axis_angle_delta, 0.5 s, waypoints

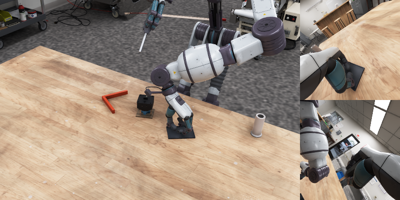R 616 -22 1158, 68 7 -73, 53 63 56, 24, tips 14 34 152, 34 77 154, 9 80 155. L 720 197 768, 5 0 -100, -4 -100 0, 2, tips 24 -42 133, 27 -74 136, 9 -54 93. Base. Camera 1772 676 1699, -71 -42 -56, -52 85 3

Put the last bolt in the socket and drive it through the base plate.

right position: -0.1 0.0 0.1; gripper: 0.9; thumb: 0.6 3.1 -1.0; index: -0.2 -1.5 -0.5; middle: -0.1 -1.7 -0.7
left position: 0.0 0.0 -0.9; rotation: 0.77 0.48 0.42 0.1; gripper: 0.2; thumb: -0.1 0.0 0.0; middle: 0.0 0.0 0.0
base: 0.0 0.0 0.0
